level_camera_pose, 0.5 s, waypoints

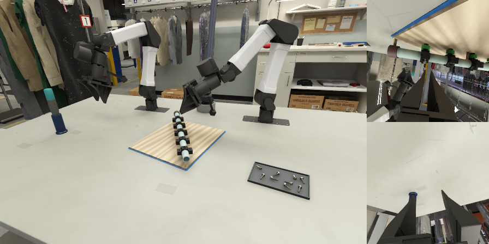R -383 255 858, -26 91 -32, 77 0 -63, 61. L -17 303 791, -88 45 -16, 16 -4 -99, 12. Camera 381, -2 41 91, 100 4 0
R404564464474591468577500437061 L496576448412545484516496401012

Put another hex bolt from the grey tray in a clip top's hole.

R404564464474591468578500437061 L500571410432564463538487408012
